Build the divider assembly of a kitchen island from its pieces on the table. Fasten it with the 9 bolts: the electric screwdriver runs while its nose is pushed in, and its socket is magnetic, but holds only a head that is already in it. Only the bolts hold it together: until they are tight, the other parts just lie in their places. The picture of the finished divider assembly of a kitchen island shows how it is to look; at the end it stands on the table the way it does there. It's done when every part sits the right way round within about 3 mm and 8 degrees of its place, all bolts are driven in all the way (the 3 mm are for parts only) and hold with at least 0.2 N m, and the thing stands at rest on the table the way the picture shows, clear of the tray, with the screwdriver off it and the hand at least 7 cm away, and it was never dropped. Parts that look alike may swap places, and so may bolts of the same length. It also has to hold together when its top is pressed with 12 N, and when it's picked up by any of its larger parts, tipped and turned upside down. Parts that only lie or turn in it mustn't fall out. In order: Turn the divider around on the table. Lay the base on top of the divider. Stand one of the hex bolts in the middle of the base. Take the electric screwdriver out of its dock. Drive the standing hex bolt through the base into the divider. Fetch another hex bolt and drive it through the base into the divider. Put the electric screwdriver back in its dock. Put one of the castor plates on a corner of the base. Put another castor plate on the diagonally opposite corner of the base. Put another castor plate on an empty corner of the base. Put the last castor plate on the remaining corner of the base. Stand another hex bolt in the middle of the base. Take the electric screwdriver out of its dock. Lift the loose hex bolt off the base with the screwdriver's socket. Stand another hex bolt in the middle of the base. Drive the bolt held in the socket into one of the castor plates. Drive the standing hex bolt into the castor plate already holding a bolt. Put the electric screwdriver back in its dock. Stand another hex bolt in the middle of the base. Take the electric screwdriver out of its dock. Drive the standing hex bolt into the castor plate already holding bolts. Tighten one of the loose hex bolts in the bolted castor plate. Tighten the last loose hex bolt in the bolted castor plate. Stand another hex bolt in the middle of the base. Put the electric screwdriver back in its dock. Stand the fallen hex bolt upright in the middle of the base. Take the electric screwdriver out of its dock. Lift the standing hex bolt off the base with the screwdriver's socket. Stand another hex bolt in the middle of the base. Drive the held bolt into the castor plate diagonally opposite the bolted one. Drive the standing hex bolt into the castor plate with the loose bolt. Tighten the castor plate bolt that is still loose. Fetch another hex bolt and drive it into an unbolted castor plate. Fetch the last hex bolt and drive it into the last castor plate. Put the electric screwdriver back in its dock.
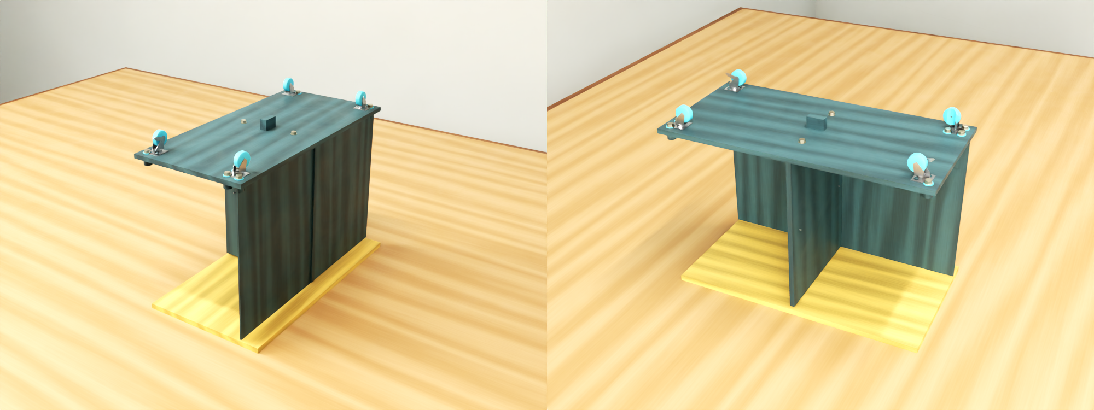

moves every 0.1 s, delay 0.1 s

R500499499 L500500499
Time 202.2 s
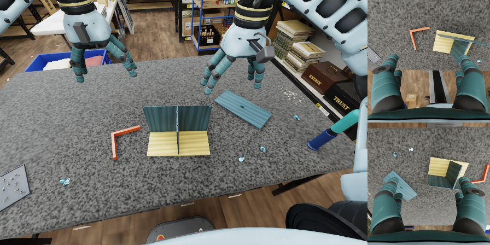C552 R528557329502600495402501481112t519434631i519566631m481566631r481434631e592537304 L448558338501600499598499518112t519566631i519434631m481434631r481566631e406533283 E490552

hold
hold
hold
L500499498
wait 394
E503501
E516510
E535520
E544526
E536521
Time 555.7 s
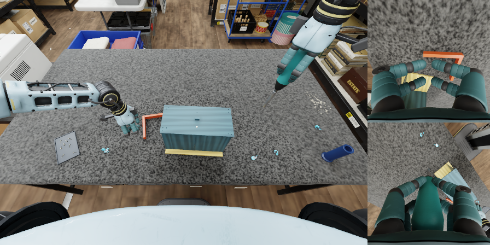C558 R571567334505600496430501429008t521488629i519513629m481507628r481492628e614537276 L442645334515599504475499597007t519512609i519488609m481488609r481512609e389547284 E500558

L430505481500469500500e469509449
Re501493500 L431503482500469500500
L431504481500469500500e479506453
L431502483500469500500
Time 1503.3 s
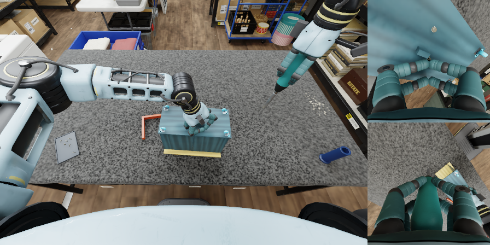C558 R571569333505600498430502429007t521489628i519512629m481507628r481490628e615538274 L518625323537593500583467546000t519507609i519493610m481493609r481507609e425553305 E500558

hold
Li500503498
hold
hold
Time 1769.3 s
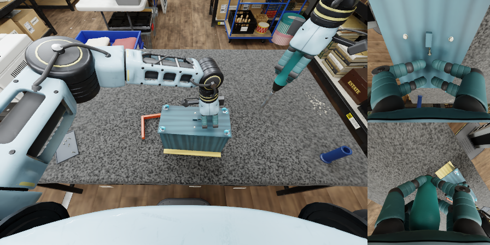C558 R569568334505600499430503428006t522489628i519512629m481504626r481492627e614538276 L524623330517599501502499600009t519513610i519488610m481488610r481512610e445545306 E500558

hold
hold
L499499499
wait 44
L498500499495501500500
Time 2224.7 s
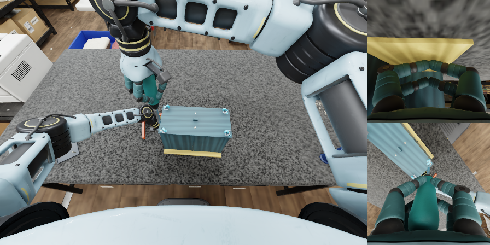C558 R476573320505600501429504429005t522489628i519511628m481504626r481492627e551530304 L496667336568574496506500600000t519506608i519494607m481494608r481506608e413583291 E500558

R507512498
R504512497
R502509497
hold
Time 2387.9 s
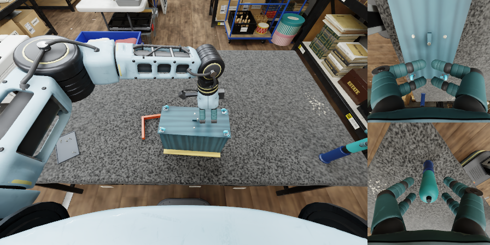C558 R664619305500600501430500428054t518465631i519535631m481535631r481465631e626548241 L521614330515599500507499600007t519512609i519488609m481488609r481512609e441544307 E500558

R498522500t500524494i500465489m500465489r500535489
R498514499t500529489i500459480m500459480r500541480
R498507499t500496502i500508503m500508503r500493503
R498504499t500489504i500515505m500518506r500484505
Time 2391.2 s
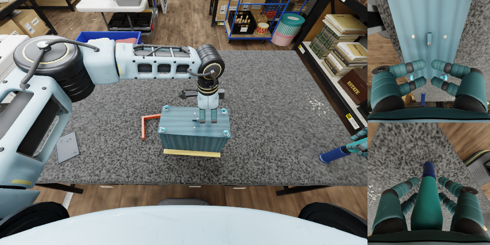C558 R664629306501600501430501428036t519474631i519526631m481526631r481473631e626551244 L521614330515599500507499600007t519512609i519488609m481488609r481512609e441544307 E500558

hold
R499500499
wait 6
Rt500505500i500495500m500495500r500505500
hold
Rt500505500
Rt500505500i500495500m500495500r500505500
Rt500501500i500499500m500499500r500501500
Rt500506498i500490497m500490497r500510497
Rt500513495i500480493m500480493r500520493
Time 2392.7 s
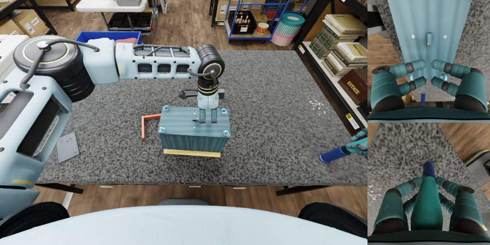C558 R664629306501600501430501428024t519480631i519520631m481520631r481479631e626551244 L521614330515599500507499600007t519512609i519488609m481488609r481512609e441544307 E500558

Rt500517493i500475489m500475489r500525489
Rm500481492r500519492
Rt500522489i500468481m500474484r500527484
Rt500524488i500465478m500472482r500529482
hold
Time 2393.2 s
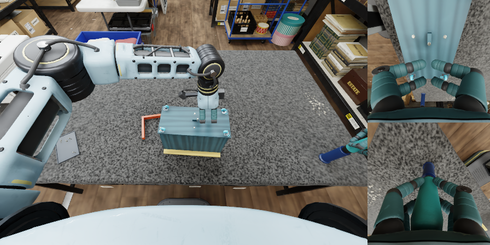C558 R664630306500600501430501428013t520485629i519515629m481509628r481490628e626551244 L521614330515599500507499600007t519512609i519488609m481488609r481512609e441544307 E500558

Rt499524487i500464476m500471481r500529481
hold
Rt499524488
hold
hold
Ri500464477
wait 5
Rm501473482
hold
Rm501473482
Ri501464476m501473482
Ri501464476m501473482r501528482
Rt498524488i501464476m501473482r501528482
Ri501464476m501473482r501528482
Ri501464476m501473482r501528482
Ri501464476m501473482r501528482
Rt499524487i501464475m501473482r501528482
R499497498i501464475m501473482r501528482 L497499499500500499500r500499500
R500488497i501464476m501473482r501528482 L486499501500500496500
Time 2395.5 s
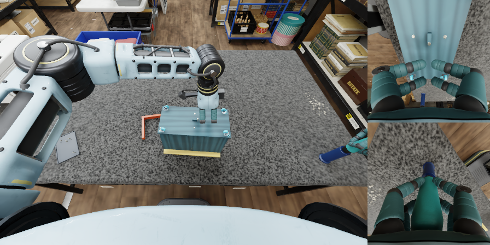C558 R664630306501600501430501428013t519486629i519514629m481509628r481490628e626551244 L521614330515599500507499600007t519512609i519488609m481488609r481512609e441544307 E500558

R500475497i501463475m501473482r501528482 L472498503500500492500i500501500m500501500
R501460497i501464475m501473482r501528482 L453496505499500486500t500498499i500503498m500503498r500497498
R500449497i501464476m501473482r501528482 L439494507499500482500t500499500i500501500m500501500r500499500
R500443497i501464476m501473482r501528482 L429494509498500479500t500498499i500503498m500503498r500497498
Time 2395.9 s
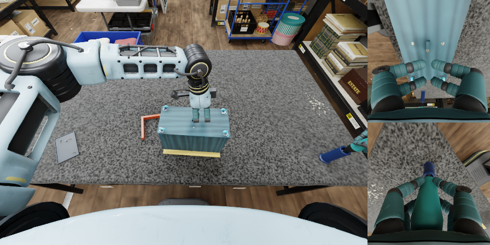C558 R664624305500600501430501428012t519486629i519514629m481509628r481490628e625549242 L515614330522598500507499600006t519511609i519489609m481489609r481511609e430545306 E500558

R500441497i501464475m501473482r501528482 L426495510498500478500t500498499i500504498m500504498r500496498
R499442497i501464475m501473482r501528482 L427499510498500478500t500497498i500505497m500505497r500495497
R497444498i501464475m501473482r501528482 L431502510498500478500t500498499i500503499m500503499r500497499
R489446499i501464475m501473482r501528482 L437509509499500478500t500497499i500503499m500503499r500497499
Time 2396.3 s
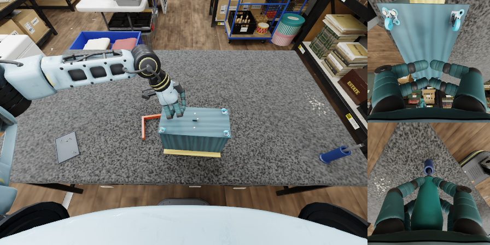C558 R665606305501600501430501428012t519486629i519514629m481509628r481491628e626547239 L495612334544590498506499600000t519509608i519492607m481492607r481507607e404550296 E500558

R479450501i501464475m501473482r501527482 L443515508499500478500i500503499m500503498r500497499
R464455505i501464475m501473482r501527482 L450524507499500483500m500504498
R452460508i501464475m501473482r501527482 L457532506499500489500t500498499r500496498
R444463510i501464475m501473482r501527482 L466541505500500494500i500503498
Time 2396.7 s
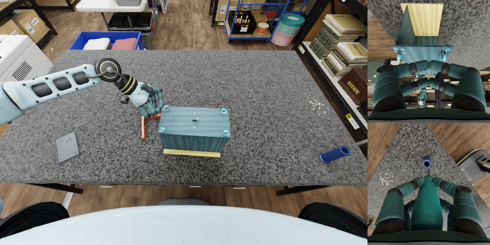C558 R660590306501600501430501428012t520486629i519514629m481508628r481491628e626545237 L477615337564577497506499600000t519507607i519494607m481494607r481506607e389558283 E500558

R440466511i501464475m501474482r501527482 L474549503m500504498
R437467511i501464476m501474483r502527483 L481558501t500498499
R436468511i501464476m502474483r502527483 L485564500i500503499e510523503
R436472510i501464476m502474483r502527483 L489567499
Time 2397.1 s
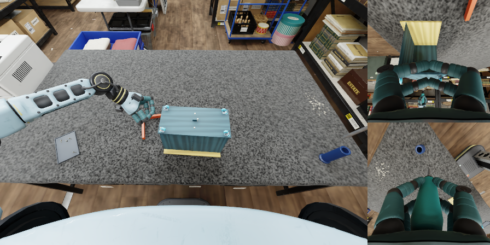C558 R642580309501600501430502428012t520486629i519514629m481508628r481491628e626544235 L468630338568573496507499600000t519507607i519494607m481494607r481506607e388564280 E500558

R436476510i502464475m502474483r502527483 L494565498
R438482509i502464475m502474483r502527483 L504556497t500497499r500496498
R441486508499500501500i502464475m502474483r502527483 L515546497i500503498
R442491508i502464475m502474483r502527483 L528534496
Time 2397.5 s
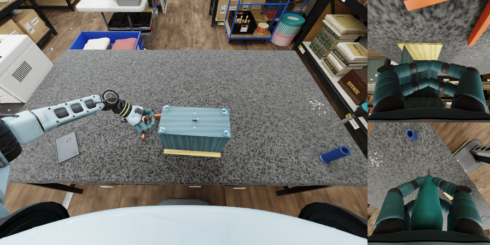C558 R623572313502600501430502428012t520486629i519514629m481508628r481491628e626544239 L466650338568573496507499600000t519507608i519495607m481494607r481506607e393573282 E500558

R442495508499500500500i502464475m502474483r502527483 L537524496i500504498
R442498509t498523488i502464475m502474483r502527483 L544518496m500505498
R441500509i502464475m502474483r502527483e496503531 L546516496
R441501509499500500500i502464475m502474483r502527483 L545515497t500497498
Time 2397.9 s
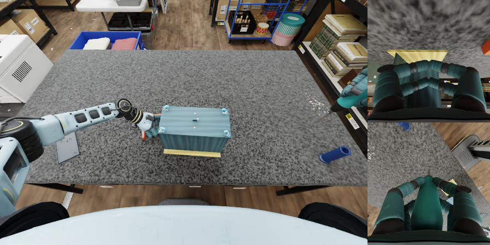C558 R605570316502600500430502429012t520486629i519514629m481508628r481491628e626546246 L477660337568573496507499600000t519506608i519494607m481494608r481506607e400579285 E500558

R441502508i502464475m502474483r502527483 L542514497m500505497r500495497
R441503508i502464475m502474483r502527483e490503537 L536512497
R441502508i502464475m502474483r502527483 L529509497r500495497e520507509
R441502508499500500500i502464475m502474483r502527483e485502541 L518505497
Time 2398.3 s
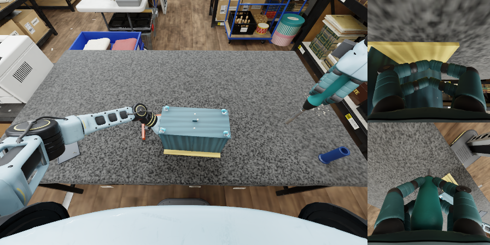C558 R587572319503600499430502429012t520486629i519514629m481508628r481491628e624548257 L490666337568573496507499600000t519506608i519495608m481494608r481506608e409583289 E500558

R441502509i502464475m502474483r502527483 Le505504504
R442501510i502464475m502474483r502526483e480493540
R442501510i502464475m502474484r502526483e478488538 Le499503501
R442500509500500500500i502464475m502474484r502526483e476482536
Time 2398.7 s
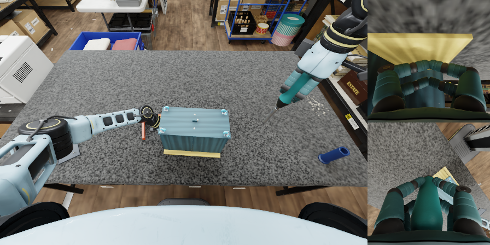C558 R569573322503600498430501429011t520486629i519514629m481508628r481491628e618550270 L495667336568574496506499600000t519506608i519495608m481494608r481506608e412584290 E500558

R441501507i502464475m502474484r502526483e473483537
R441500507i502464474m502475483r502527482e469482537
R441500508499501500500i502464474m502475483r502527482
R442501508i502464474m502475483r503527482e463482534
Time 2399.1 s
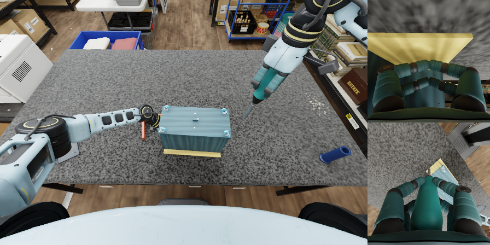C558 R551573325504600498430501429011t520486629i519514629m481507628r481491628e610544282 L495666336568574497506499600000t519506608i519495608m481494608r481506608e412583290 E500558

R442501509i502464474m503475483r503526483
R443501509500500500500i502464474m503475483r503526483e459485529 L500499499
R445502508i502464474m503475483r503526483
R452502506500500500500i502464474m503475483r503526483
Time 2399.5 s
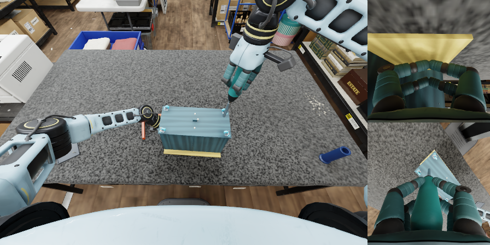C558 R533573328504600496429501429011t520486629i519514629m481507628r481491628e599538292 L495666336568574497506499600000t519506608i519495608m481494608r481506608e412583290 E500558

R462501504i502464474m503475483r503526483
R476501502i502464474m503475483r503526483
Ri503464474m503475483r503526483
Ri503464474m503475483r503526483
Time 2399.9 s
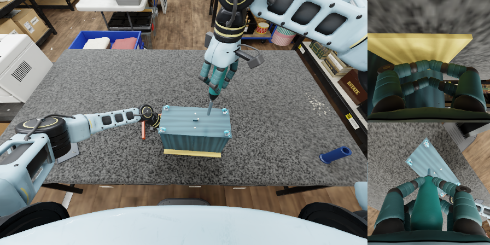C558 R520574330505600496429501429011t520486629i519514629m481507628r481491628e588536298 L496666336568573497506499600000t519506608i519495608m481494608r481506608e412583290 E500558

R499498499i503464474m503475483r503526483
Ri503464474m503475483r503526483
Ri503464474m503475483r503526483
Rt497523488i503464474m503475483r503526483
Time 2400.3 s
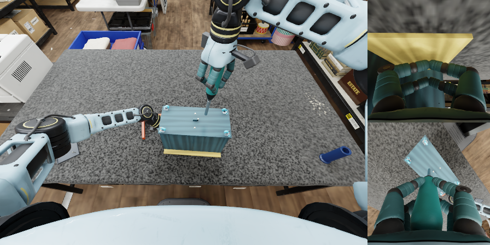C558 R519574330505600496429501429011t520486629i519514629m481507628r481491628e587536299 L495666336568574497506499600000t519506608i519495608m481494608r481506608e412583290 E500558

Ri503464474m503475483r503526483
Ri503464474m503475483r503526483
Rt498523488i503464474m503475483r503526483
Ri503464474m503475483r503526483
Ri503464474m503475483r503526483
Ri503464474m503475483r503526483
Ri503464474m503475483r503526483
Ri503464474m503475483r503526483
Ri503464474m503475483r503526483
Ri503464473m503475483r503526483
Ri503464473m503475483r503526483
Ri503464473m503475483r503526483
Ri503464474m503475483r503526483
Ri503464473m503475483r504526483
Ri503464473m504475483r504526483
Ri503464473m504475483r504526483
Ri503464473m504475483r504526483
Ri503464473m504475483r504526483
Ri503464473m504475483r504526483
Ri503464473m504475483r504526483
Ri503464473m504475483r504526483
Ri503464473m504475483r504526483
Ri503464473m504475483r504526483
Ri503464473m504475483r504526483
Ri503464473m504475483r504526483
Ri503464473m504475483r504526483
Ri503464473m504475483r504526483
Ri503464473m504475483r504526483
Ri503464473m504475483r504526483
Ri503463473m504475483r504526483
Ri504463473m504475483r504526483
Ri504463473m504475483r504526483
Ri504463473m504475483r504526483
Ri504463473m504475483r504526483
Ri504463473m504475483r504526483
Ri504463473m504475483r504526483
Ri504463473m504475483r504526483
R499499499t497523488i504463473m504475484r504526483
R496503500501500499500i504463473m504475484r504526483
R491507500501500498500i504463473m504475484r504526483
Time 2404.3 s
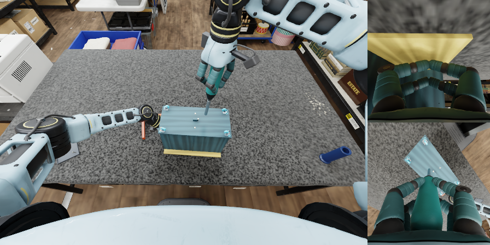C558 R519574330504600496429501429011t519486629i519513629m481508628r481491628e587536299 L495666336568574497506499600000t519506608i519495608m481494608r481506608e412583290 E500558

R488509501502500498500i504463473m504475483r504526483
R487509501502500498500i504463473m504475483r504526483
R491506501i504463473m504475484r504526484
R495503499i504463473m504475484r504526484
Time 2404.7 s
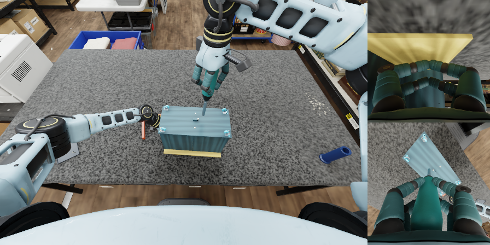C558 R516577331506600498429503429011t519486629i519513629m481508628r481491628e584536300 L495666336568574497506499600000t519506608i519495608m481494608r481506608e412583290 E500558

Ri504463473m504475484r504526484
Ri504463472m504475483r504526483
Ri504463472m504475483r504526483
Ri504463472m504475483r504526483
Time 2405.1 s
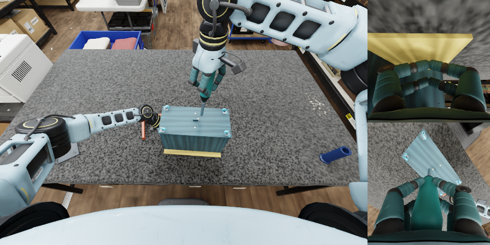C558 R515578331507600499429504429011t519486629i519513629m481508628r481492628e583537301 L495666336568574497506499600000t519506608i519495608m481494608r481506608e412583290 E500558

Ri504463472m504475483r504526483
Ri504463472m504475483r505526483
Ri504463472m504475483r505526483
Ri504463472m504475483r505526483
Ri504463472m505475483r505526483
Ri504463472m505475483r505526483
Ri504463472m505475483r505526483
Ri504463472m505475483r505526483
Ri504463472m505475483r505526483
Ri504463472m505475483r505526483
Ri504463472m505475483r505526483
Ri504463472m505475483r505526483
Ri504463472m505475483r505526483
Ri504463472m505475483r505526483
Ri504463472m505475483r505526483
Ri504463472m505475483r505526483
Ri504463472m505475483r505526483
Ri504463472m505475483r505526483
Ri504463472m505475483r505526483
Ri504463472m505475483r505526483
Ri504463472m505475483r505526483
Ri504463472m505475483r505526483
Ri504463472m505475483r505526483
Ri504463472m505475483r505526483
Ri504463472m505475484r505525484
Ri504463472m505475484r505525484
Ri504463472m505475484r505526484
Ri504463472m505475484r505526484
Ri504463472m505475484r505526484
Ri504463472m505475484r505525484
Ri504463472m505475483r505525483
Ri504463472m505475484r505525484
Ri504463472m505475484r505525484
Ri504463472m505475484r505525484
Ri504463472m505475484r505525484
Ri504463472m505475484r505525484
Ri504463472m505475484r505525484
Ri504463472m505475484r505525484
Ri504463472m505475484r505525484
Ri504463472m505475484r505525484
Ri504463472m505475484r505525484
Ri504463472m505475484r505525484
Ri504463472m505475484r505525484
Ri504463472m505475484r505525484
Ri504463472m505475484r505525484
Ri504463472m505475484r505525484
Ri504463472m505475484r505525484
Ri504463472m505475484r505525484
Ri504463472m505475484r505525484
Ri504463472m505475484r505525484
Ri504463472m505475484r505525484
Ri504463472m505475484r505525484
Ri504463472m505475484r505525484
Ri504463472m505475484r505525484
Ri505463472m505475484r505525484
Ri505463472m505475484r505525484
Ri505463472m505475484r505525484
Ri505463471m505475483r505525483
Ri505463471m505475483r505525483
Ri505463472m505475484r505525484
Ri505463472m505475484r506525484
Ri505463472m505475484r506525484
Ri505463472m505475484r506525484
Ri505463472m505475484r506525484
R498499497i505463471m506475484r506525484
R494500494i505463471m506475484r506525484
R492502492i505463471m506475484r506525484
R493503493i505463471m506475484r506525484
R495504495i505463471m506475484r506525484
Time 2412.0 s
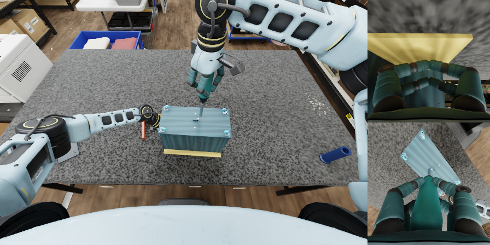C558 R513578330507600499429504429011t519486629i519513629m481508628r481492628e582537301 L495666336568574497506499600000t519506608i519495608m481494608r481506608e412583290 E500558

R498502497499500500500i505463471m506475484r506525484
Ri505463471m506475484r506525484
Ri505463471m506475484r506525484
Ri505463471m506475484r506525484
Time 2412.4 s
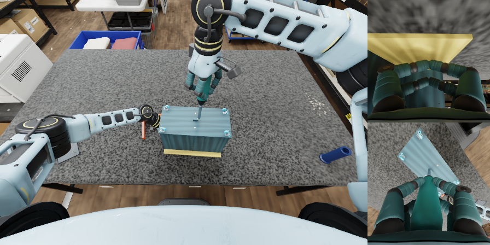C558 R512580330507600498429504429011t519486629i519513629m481508628r481492628e582537301 L495666336568574497506499600000t519506608i519495608m481494608r481506608e412583290 E500558

Ri505463471m506475484r506525484
Ri505463471m506475484r506525484
Ri505463471m506475484r506525484
Ri505463471m506475484r506525484
Ri505463471m506475484r506525484
Ri505463471m506475484r506525484
Ri505463471m506475484r506525484
Ri505463471m506475484r506525484
Ri505463471m506475484r506525484
Ri505463471m506475484r506525484
Ri505463471m506475484r506525484
Ri505463471m506475484r506525484
R500499498i505463471m506475484r506525484
R500500499i505463471m506475484r506525484
Ri505463471m506475484r506525484
R500500499i505463471m506475484r506525484
Ri505463471m506475484r506525484
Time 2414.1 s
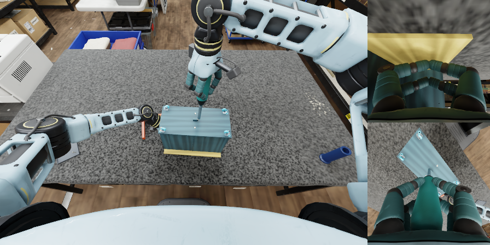C558 R512580330507600498429503429011t519486629i519513629m481508628r481492628e582538301 L495666336568574497506499600000t519506608i519495608m481494608r481506608e412583290 E500558

R500499498i505463471m506475484r506525484
Ri505463471m506475484r506525484
Ri505463471m506475484r506525484
Ri505463471m506475484r506525484
Ri505463471m506475484r506525484
Ri505463471m506475484r506525484
Ri505463471m506475484r506525484
Ri505463471m506475484r506525484
Ri505463471m506475484r506525484
Ri505463471m506475484r506525484
Ri505463471m506475484r506525484
Ri505463471m506475484r506525484
Ri505463471m506475484r506525484
R500499499i505463471m506475484r506525484
Ri505463471m506475484r506525484
Ri505463471m506475484r506525484
R500499499i505463471m506475484r506525484
Ri505463471m506475484r506525484
R500499499i505463471m506475484r506525484
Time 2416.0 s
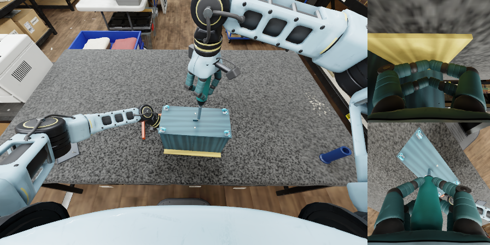C558 R512581330507600498429503429011t519486629i519513629m481508628r481492628e582538301 L495666336568574497506499600000t519506608i519495608m481494608r481506608e412583290 E500558

Ri505463471m506475484r506525484
Ri505463471m506475484r506525484
Ri505463471m506475484r506525484
Ri505463471m506475484r506525484
Ri505463471m506475484r506525484
Ri505463471m506475484r506525484
Ri505463471m506475484r506525484
Ri505463470m506475484r506525484
Ri505463470m506475484r506525484
Ri505463471m506475484r506525484
Ri505463471m506475484r506525484
Ri505463471m506475484r506525484
Ri505463471m506475484r507525484
Ri505463471m506475484r507525484
Ri505463471m506475484r507525484
Ri505463471m506475484r507525484
Ri505463471m506475484r507525484
Ri505463470m507475484r507525484
Ri505463470m507475484r507525484
Ri505463470m507475484r507525484
Ri505463471m507475484r507525484
Ri505463471m507475484r507525484
Ri505463470m507475484r507525484
R500499499i505463470m507475484r507525484
Ri505463470m507475484r507525484
Ri505463470m507475484r507525484
R500500498i505463470m507475484r507525484
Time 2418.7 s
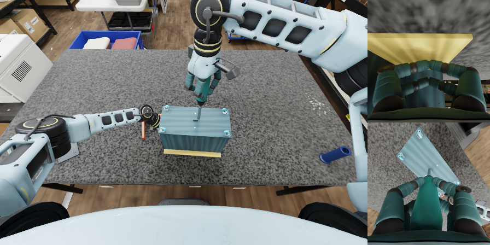C558 R512581330507600498429503429011t519486629i519513629m481508628r481492628e582538301 L495666336568574497506499600000t519506608i519495608m481494608r481506608e412583290 E500558

Ri505463470m507475484r507525484
Ri505463470m507475484r507525484
Ri506463470m507475484r507525484
Ri506463470m507475484r507525484
Ri506463470m507475484r507525484
Ri506463470m507475484r507525484
Ri506463470m507475484r507525484
Ri506463470m507475484r507525484
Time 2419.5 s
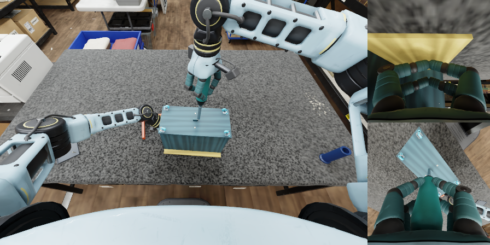C558 R512581330507600498429503429011t519486629i519513629m481508628r481492628e582538302 L496666336568574497506499600000t519506608i519495608m481494608r481506608e412583290 E500558

Ri506463470m507475484r507525484
Ri506463470m507475484r507525484
Ri506463470m507475484r507525484
Ri506463470m507475484r507525484
Ri506463470m507475484r507525484
Ri506463470m507475484r507525484
R501499499i506463470m507475484r507525484
R501497499i506463470m507475484r507525484
Ri506463470m507475484r507525484
R500497499i506463470m507475484r507525484
R499497499i506463470m507475484r507525484
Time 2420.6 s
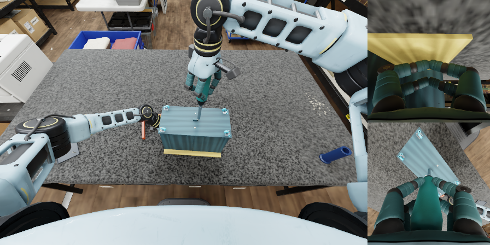C558 R512581330507600498429503429011t519486629i519513629m481508628r481492628e582538301 L496666336568573497506499600000t519506608i519495608m481494608r481506608e412583290 E500558

R498497498i506463470m507475484r507525484
R498498498i506463470m507475484r507525484
Ri506463470m507475484r507525484
Ri506463470m507475484r507525484
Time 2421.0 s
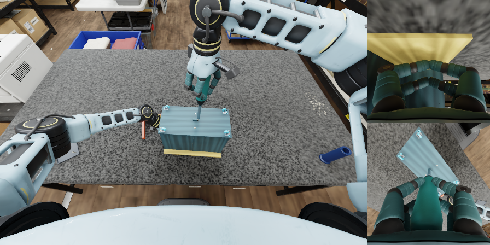C558 R511580330507600498429503429011t519486629i519513629m481508628r481492628e581538302 L496666336568574497506499600000t519506608i519495608m481494608r481506608e412583290 E500558

Ri506463470m507475484r507525484
Ri506463470m507475484r507525484
Ri506463470m507475484r507525484
Ri506463470m507475484r507525484
Ri506463470m507475484r507525484
Ri506463470m507475484r507525484
Ri506463470m507475484r507525484
Ri506463470m507475484r507525484
Ri506463470m507475484r507525484
Ri506463470m507475484r507525484
Ri506463470m507475484r507525484
Ri506463470m507475484r507525484
R500499499i506463470m507475484r507525484
Ri506463470m507475484r507525484
R500500498i506463470m507475484r507525484
Ri506463470m507475484r507525484
Ri506463470m507475484r507525484
Ri506463470m507475484r507525484
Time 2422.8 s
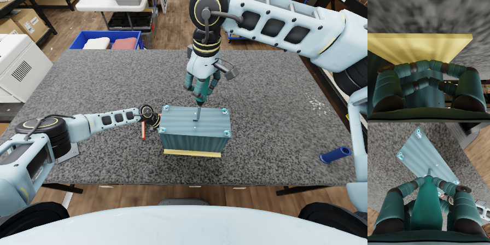C558 R511581330507600498429503429011t519486629i519513629m481508628r481492628e581538302 L496666336568574497506499600000t519506608i519495608m481494608r481506608e412583290 E500558

Ri506463470m507476484r507525484
Ri506463470m507476484r507525484
Ri506463470m507475484r507525484
Ri506463470m507475484r507525484
Ri506463470m507475484r507525484
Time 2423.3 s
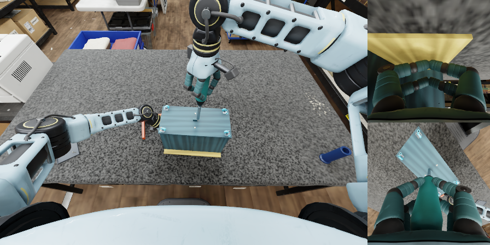C558 R511581330507600498429503429011t519486629i519513629m481508628r481492628e581538302 L495666336568574497506499600000t519506608i519495608m481494608r481506608e412583290 E500558

Ri506463470m507476484r507525484
Ri506463470m507476484r508525484
Ri506463470m507476484r508525484
Ri506463470m507475484r508525484
Ri506463470m507475484r508525484
Ri506463470m507476484r508525484
Ri506463470m507476484r508525484
R500499499i506463470m508476484r508525484
Ri506463470m508475484r508525484
